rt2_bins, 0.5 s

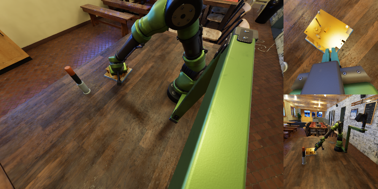R 411 122 70, 42 -35 -84, -62 -78 1, 8. Camera 18 441 534, 30 -46 -83, -84 -55 0

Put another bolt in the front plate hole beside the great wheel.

0 129 127 133 128 128 128 255
